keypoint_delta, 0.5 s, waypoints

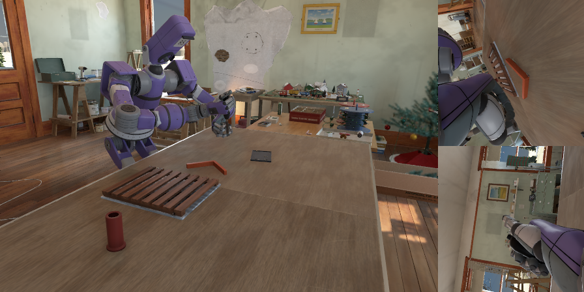R 76 170 1331, 78 -51 38, 50 12 -86, 0, tips 66 95 79, 21 34 77, 5 29 64, -11 28 61. L 52 361 1352, 59 37 -72, 81 -24 54, 0, tips 18 -41 107, 19 -51 108, 7 -45 63, -10 -43 56. Base. Camera 1237, 1 29 96, 100 -2 0

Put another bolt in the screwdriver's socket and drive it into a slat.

R500500501500500499500500499t497501500i500500496m500502497r500501498 L498498504497501499497501499t503484487i501508497m500500500r500500500
